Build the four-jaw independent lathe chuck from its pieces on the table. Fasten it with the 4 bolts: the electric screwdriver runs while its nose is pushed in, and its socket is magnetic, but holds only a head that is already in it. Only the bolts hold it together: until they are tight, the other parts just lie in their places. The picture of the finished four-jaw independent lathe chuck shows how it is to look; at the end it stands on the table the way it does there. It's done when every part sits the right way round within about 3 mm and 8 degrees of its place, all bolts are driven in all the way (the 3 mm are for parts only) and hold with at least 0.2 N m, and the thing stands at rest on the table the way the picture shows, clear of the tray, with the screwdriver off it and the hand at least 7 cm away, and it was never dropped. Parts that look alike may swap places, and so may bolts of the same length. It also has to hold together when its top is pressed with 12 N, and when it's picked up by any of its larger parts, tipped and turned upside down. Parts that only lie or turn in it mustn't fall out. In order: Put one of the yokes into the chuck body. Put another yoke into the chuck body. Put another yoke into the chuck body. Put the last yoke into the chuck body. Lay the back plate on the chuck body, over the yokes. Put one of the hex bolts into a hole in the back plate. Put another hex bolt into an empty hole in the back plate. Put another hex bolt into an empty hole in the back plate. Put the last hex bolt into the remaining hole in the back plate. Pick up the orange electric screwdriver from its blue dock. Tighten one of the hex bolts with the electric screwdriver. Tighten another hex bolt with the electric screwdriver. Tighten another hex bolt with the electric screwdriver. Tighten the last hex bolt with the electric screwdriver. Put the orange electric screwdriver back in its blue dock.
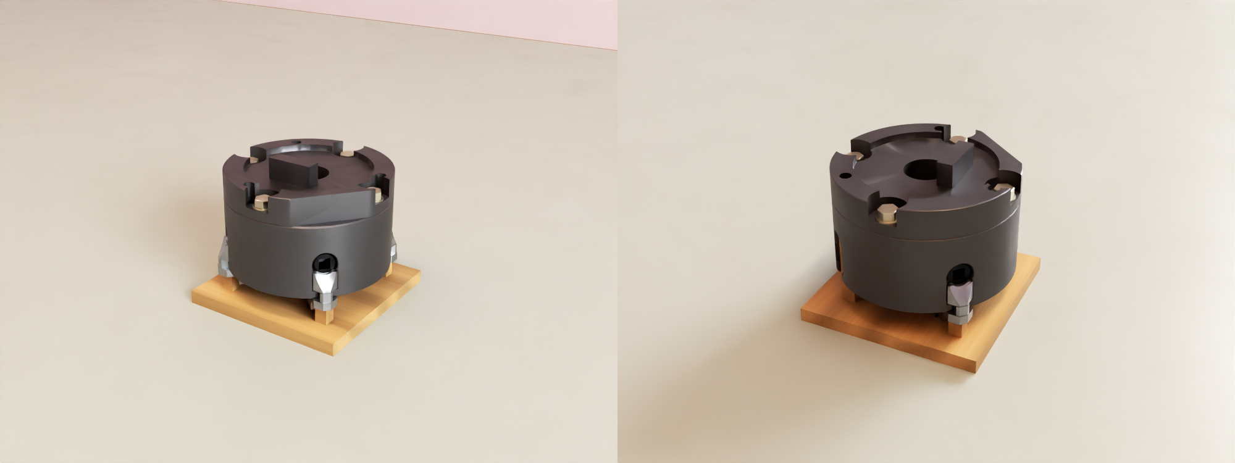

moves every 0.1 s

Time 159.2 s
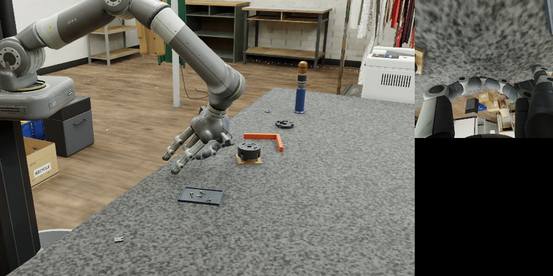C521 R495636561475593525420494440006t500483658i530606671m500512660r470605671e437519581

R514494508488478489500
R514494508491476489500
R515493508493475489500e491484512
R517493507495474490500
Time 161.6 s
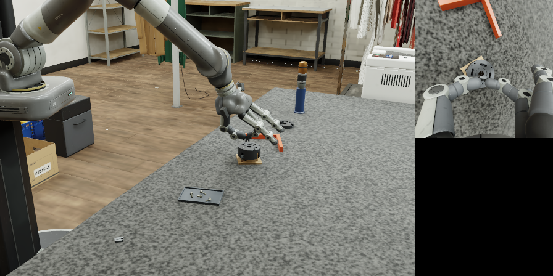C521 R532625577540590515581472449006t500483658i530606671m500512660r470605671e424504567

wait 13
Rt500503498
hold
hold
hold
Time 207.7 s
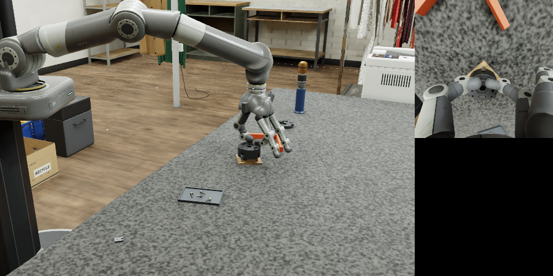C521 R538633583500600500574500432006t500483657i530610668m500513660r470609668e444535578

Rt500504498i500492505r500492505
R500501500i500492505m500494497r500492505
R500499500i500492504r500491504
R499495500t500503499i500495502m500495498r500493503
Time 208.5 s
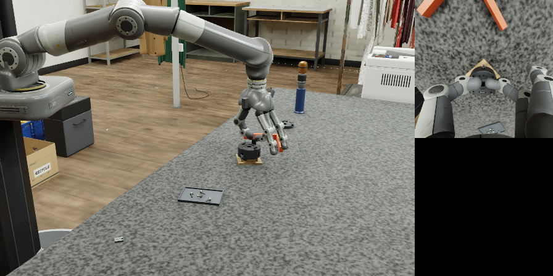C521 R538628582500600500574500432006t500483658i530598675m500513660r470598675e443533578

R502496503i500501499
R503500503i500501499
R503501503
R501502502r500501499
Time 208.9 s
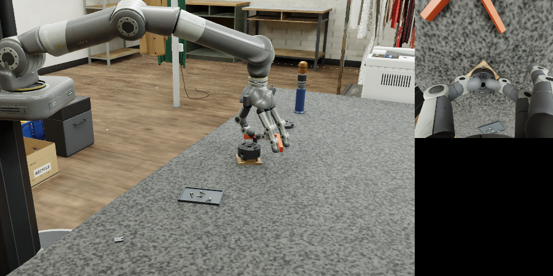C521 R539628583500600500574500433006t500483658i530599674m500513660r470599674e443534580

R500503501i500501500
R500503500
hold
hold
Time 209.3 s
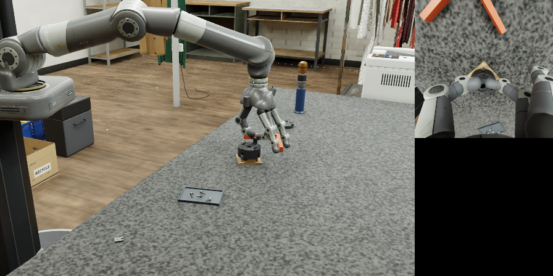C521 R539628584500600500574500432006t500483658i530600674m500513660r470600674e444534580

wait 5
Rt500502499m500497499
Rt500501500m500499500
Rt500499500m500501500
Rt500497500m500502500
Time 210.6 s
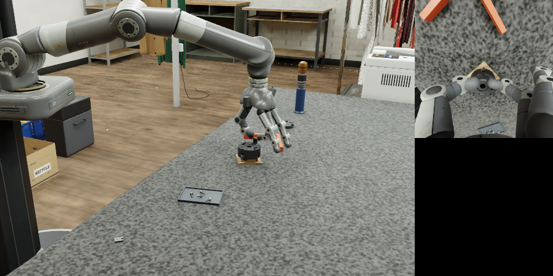C521 R539629584500600500574500432015t500479658i530605671m500518660r470605671e444534580

Ri500514490r500514490
Ri500510492r500508493
R500500500501500500500r500505496
R499500499505500496500i500504497r500503497
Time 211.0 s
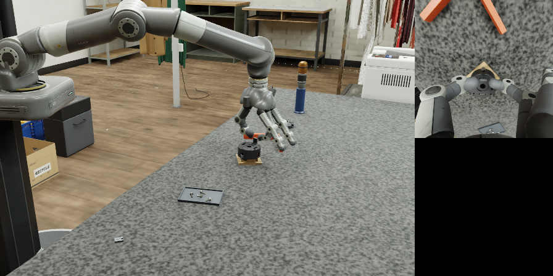C521 R539628584500600500574500433019t500478658i530623659m500520660r470623658e444534580

R499501498509500492500
R498500497514499488500i500501499
R498501498517499485500e476480448
R498501498519500483500r500503497
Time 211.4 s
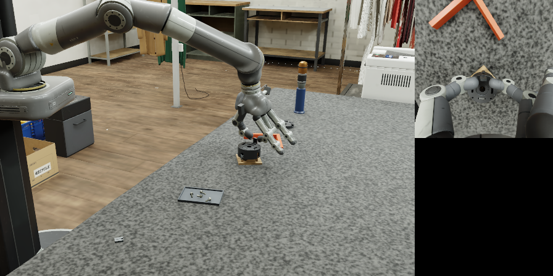C521 R539630584516597519575500433020t500477658i530624657m500520660r470619662e436526564

R498500498520500483500r500503497
R498501498519499484500r500503497
R499501498518499484500r500503497
R499501498519500484500r500503497
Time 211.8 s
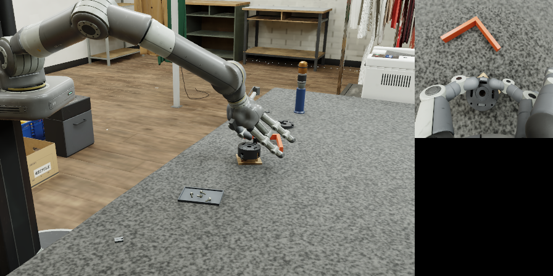C521 R539630584535584541575500434020t500477658i530624657m500520660r470617663e425529540

R499502498519500484500
R499502497516500486500r500505496
R499501498513500489500r500506495
R500500499508500494500
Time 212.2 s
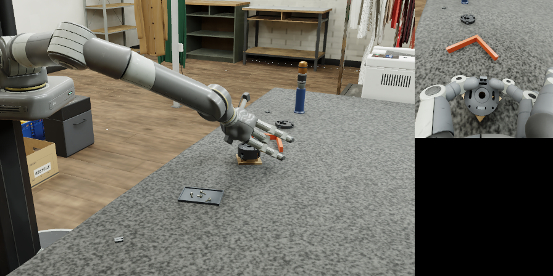C521 R539630583552561560576500435020t500477658i530624657m500520660r470618663e415547522

Rr500505496
R500500501501500499500r500505496
Rr500505496
Rr500503497
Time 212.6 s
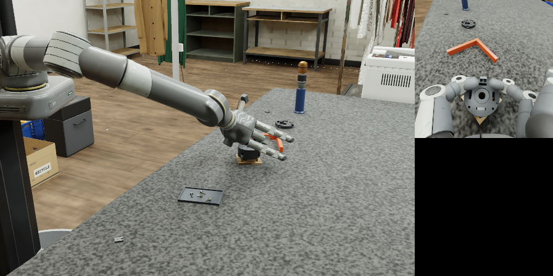C521 R539630583553558561576500435020t500477658i530624657m500520660r470622660e414550521

hold
Rr500502498
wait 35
Rt500503500m500497500
Rt500505500m500495500
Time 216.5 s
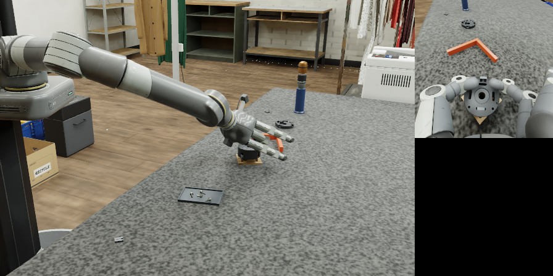C521 R539630583553558562576500435020t500477658i530624657m500520660r470625657e414550521

Rm500495500
Rt500504500m500495500
Rt500503500m500495500
Rt500503500m500495500
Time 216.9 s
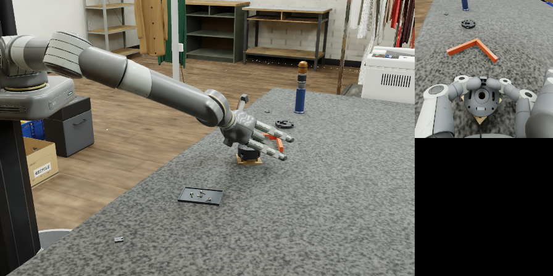C521 R539630583553558562576500435008t500483658i530624657m500514660r470625657e414550521

Rt500504500m500495500
Rt500500499m500498499
Rt500501498i500494505m500496497r500494505
Ri500493506r500493506
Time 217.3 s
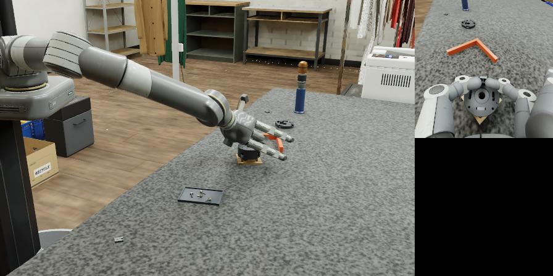C521 R539630583553558561576500435006t500483658i530623658m500512661r470624658e414550521

Rt500504498i500492506m500495497r500493506
Ri500492506m500495498r500492506
Ri500492506r500492506
Ri500493505r500493505
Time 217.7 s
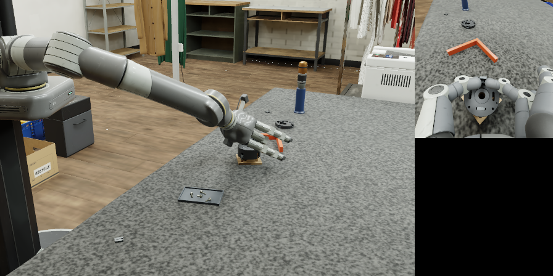C521 R539630583553558562576500435006t500483658i530613666m500513661r470614666e414550521

R500499500i500492505r500494504
R500496500
R500493500r500497502
R499492500t500503499r500497502
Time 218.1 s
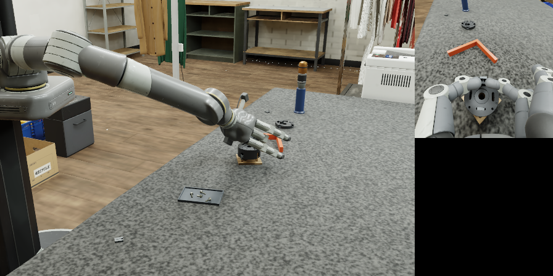C521 R539628583553558561576500435006t500483658i530606670m500513661r470608670e413549521

R499492500
R500495500
hold
R500500500
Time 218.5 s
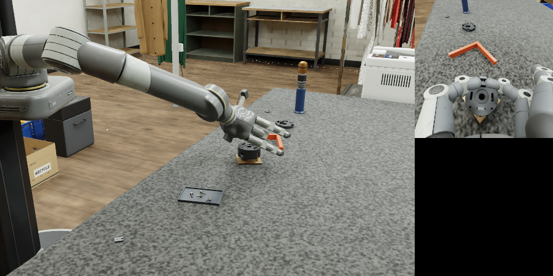C521 R539626583553558561576500435006t500483659i530606671m500512661r470606671e413547521

hold
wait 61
Rm500494497
hold
hold
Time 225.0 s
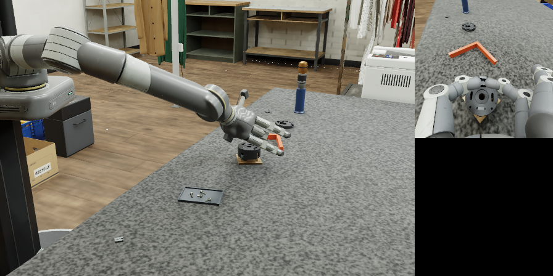C521 R539626583553558562576500435006t500483659i530606671m500512661r470606671e413547521

hold
Rm500495497
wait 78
Rt500504498
hold
hold
hold
hold
hold
hold
hold
hold
hold
hold
hold
hold
hold
hold
hold
hold
hold
hold
hold
hold
hold
hold
hold
hold
hold
hold
hold
hold
hold
hold
hold
R496499501499503501500
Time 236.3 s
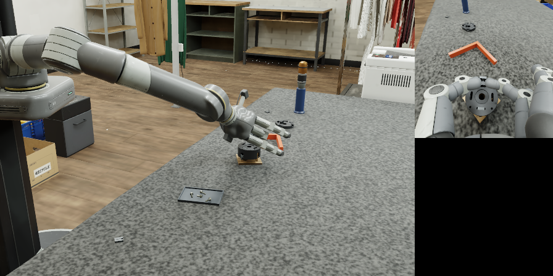C521 R539626583553558562576500435006t500483659i530606671m500512661r470606671e413547521

R489499501496508502500
R483498501494513502500e490461504
R481498501493515503500
R480498502493516503500
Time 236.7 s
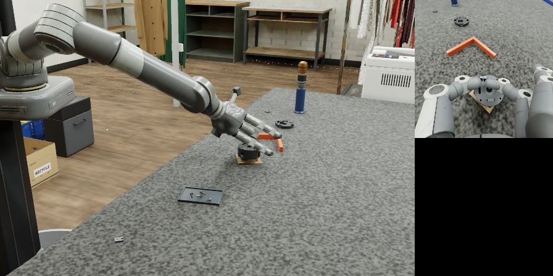C521 R532626583561564547563497422006t500483659i530606671m500512661r470606671e410531523

R481498503493516504500
R483499502494516505500
R487499501494516505500
R489498501494515505500e511454566
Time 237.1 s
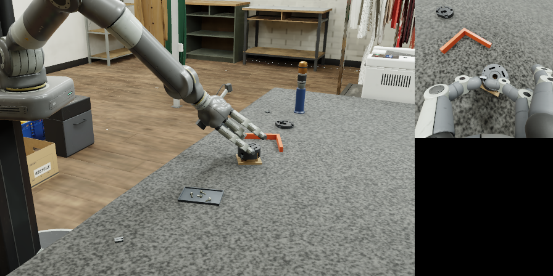C521 R525626583566571525543493410006t500483659i530606671m500512661r470606671e412508543

R492497501494513504500m500495498
R495497500495512504500
R496498500496511504500
R496498501496511504500
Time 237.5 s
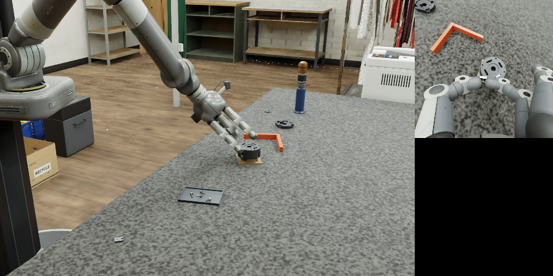C521 R522625583565575511527490404006t500483659i530606671m500512661r470606671e416496566

R497499501496511504500m500495497
R499498501496510504500
R500499501497510505500
R501498502497510505500
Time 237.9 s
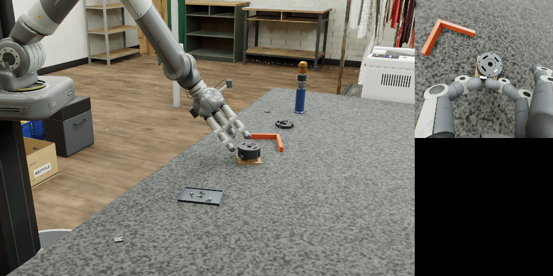C521 R520625583560580496511487402006t500483659i530606671m500512661r470606671e417492587

R501499502497509504500
R502499502497510504500
R504499501497511504500
R506498502497511504500
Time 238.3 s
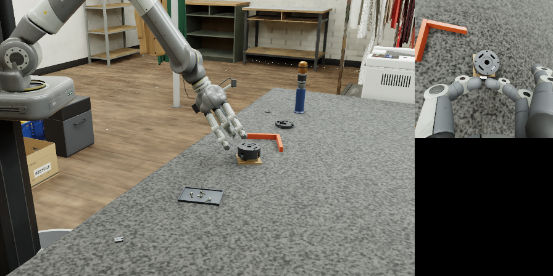C521 R521624582554583484496484401006t500483659i530606671m500512661r470606671e419494609

R506499501497511505500e504519549
R506499501497510505500
R509500500497513506500
R514499500498519508500e512539541
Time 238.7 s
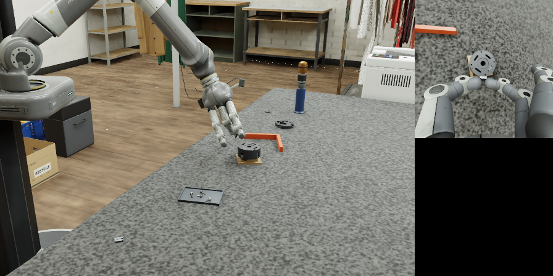C521 R523623582544586473480480404006t500483659i530606671m500512661r470606671e421503628

R518499501498522510500e519542527
R520500499498522510500e525542509
R519501498499520509500
R512505499499514506500
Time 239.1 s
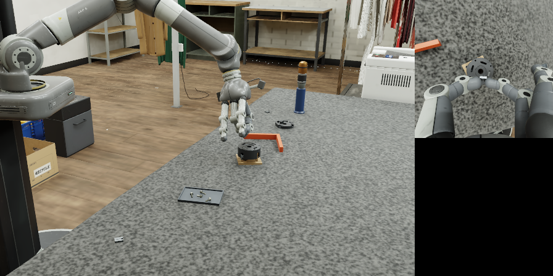C521 R531623581520590461453474416006t500483659i530606671m500512661r470606671e431521633

R505507501499506503500
R501505501
R501501499
hold
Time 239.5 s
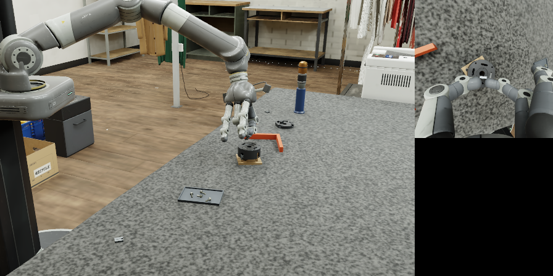C521 R532625581515590459449472419006t500483659i530606671m500512661r470606671e433526633

R500500500
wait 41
Rt500503498
hold
hold
hold
hold
hold
hold
hold
hold
hold
hold
hold
hold
R502501498500501500500t500504497i500499501m500493496
R506503493t500505497i500495503m500491495r500497501
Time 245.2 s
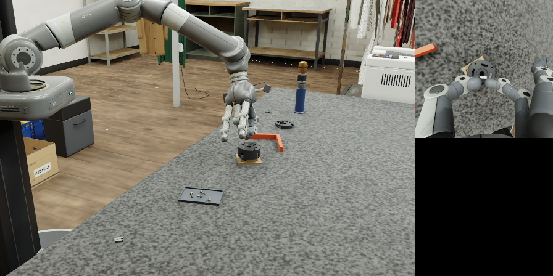C521 R533625581515590459449472419006t500483658i530606671m500512661r470606671e434527633

R511505488i500493504r500496502
R513506487500501500500t500506497r500495503
R512505488i500495502r500493503
R507505493i500496502r500495503
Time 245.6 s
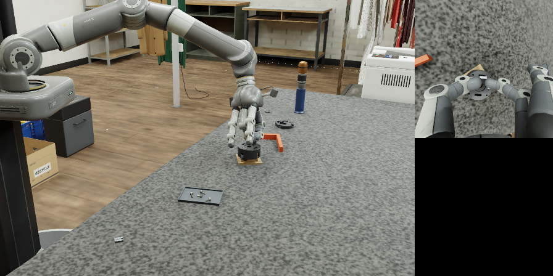C521 R538628575514590459448471420005t500483659i530599675m500512661r470600674e438532627

R503504497499500499500i500496502r500496502
R501504498498500498500r500497501
R501503499496500496500r500498501
R500502500492500491500r500498500
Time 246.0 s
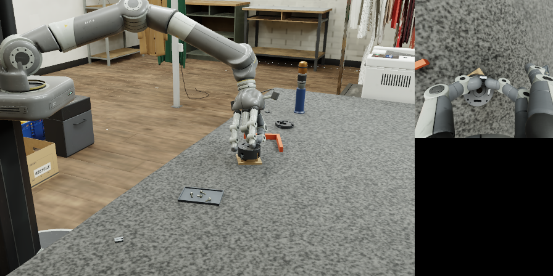C521 R539630574517588456447471421005t500483659i530595676m500512661r470595676e438534629

R498502502489500487500
R497503503488499486500
R497504502488499487500
R498503502490499489500
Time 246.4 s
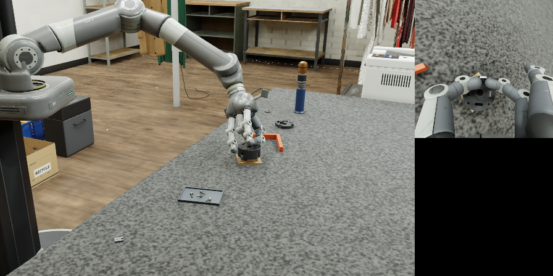C521 R539630574533575443442469425006t500483658i530595676m500512661r470594676e431537645

R498503502493498492500
R499502501
hold
hold
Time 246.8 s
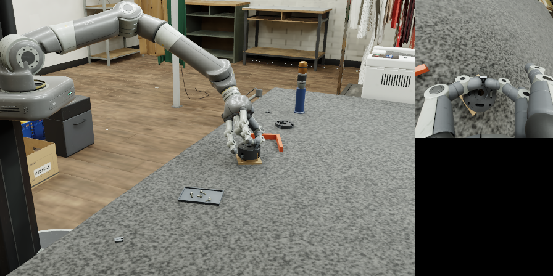C521 R538630575540569439441469426005t500484659i530595676m500512661r470594676e428541651

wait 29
Rt500505497
hold
hold
hold
hold
hold
R499502501499499498500
R499501501498498495500
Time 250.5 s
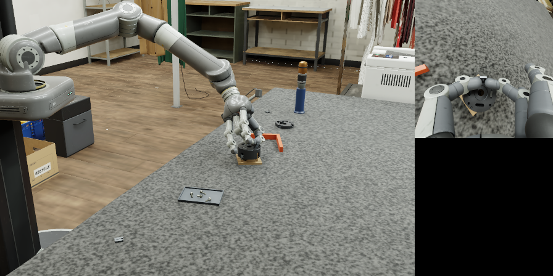C521 R538630575540568439441469426005t500483659i530595676m500512661r470594676e427541652

R498502502499498492500
R498502501502499489500
R498503500504500487500
R498503500506501487500
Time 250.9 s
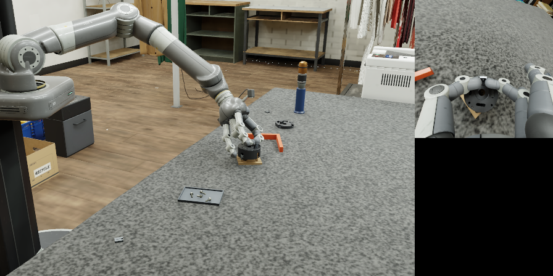C521 R538631575552562441438481424006t500483659i530595676m500512661r470594676e424542657

R497503500507501488500
R498503499507501490500
R499502499505502493500
R499502500503502496500
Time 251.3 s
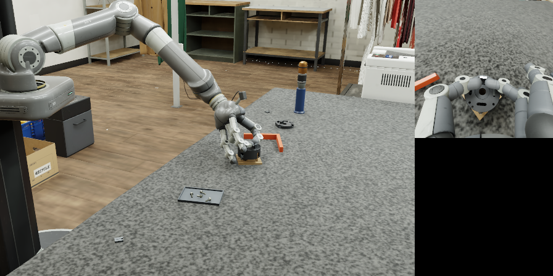C521 R537631575560558446434498425005t500483658i530595676m500512661r470594676e423540657

R499501500501501498500
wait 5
Rm500490494
hold
Rm500491495
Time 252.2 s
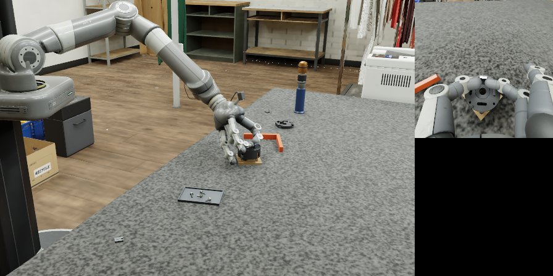C521 R537631575561558446433500425005t500483658i530595676m500512661r470594676e423541657

Rt500502499m500496498
Rt500499500m500501500
Rt500498500m500502500
Rt500496500m500504500
Rt500495500m500504500
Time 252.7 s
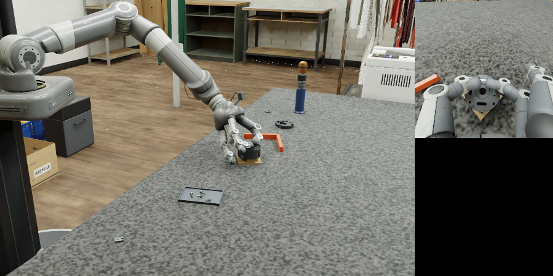C521 R537631575561558446433500425008t500482658i530595676m500514661r470594676e423541657

Ri500502499m500504500r500502499
Rt500496501
hold
R498497502t500497501
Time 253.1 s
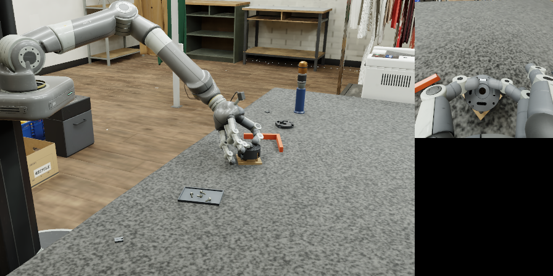C521 R537631575561558446433500425015t500479658i530596676m500518661r470596675e423541657

R495493505
R492489507t500501500i500508496r500509496
R489489508t500502500i500517490r500518490
R492492506i500516490m500500499r500517490
